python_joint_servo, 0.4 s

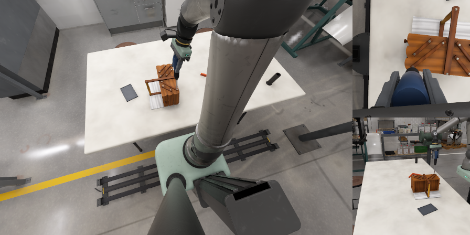R joints -3 9 -11 114 18 63 65, 447 5 348, -3 26 -96, 99 13 0, 34. Torso joints 564. Base. Camera -10 134 792, 39 -11 -91, -28 -96 0
arm.servo_j([-0.049, 0.151, -0.193, 1.989, 0.321, 1.097, 1.136])
arm.gripper.move(0.034)
torso.move(0.564)
base.move(0.000, 0.000, 0.000)

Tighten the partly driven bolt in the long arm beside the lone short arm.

arm.servo_j([-0.120, 0.165, -0.172, 1.948, 0.343, 1.049, 1.428])
arm.gripper.move(0.024)
